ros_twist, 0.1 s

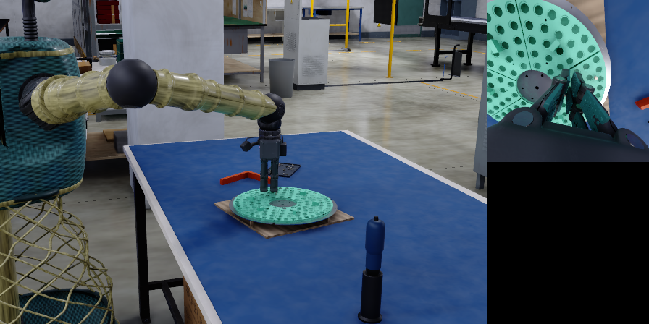R 661 -510 63, 0 0 -100, 36 93 0, 6. Base. Camera -29 -2163 646, 33 90 -27, 94 -35 0

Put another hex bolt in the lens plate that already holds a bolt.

twist: {linear: {x: 0.001, y: 0.004, z: -0.005}, angular: {x: 0.00, y: 0.00, z: 0.00}}
gripper: {position: 0.004}
cmd_vel: {linear: {x: 0.000, y: 0.000}, angular: {z: 0.00}}
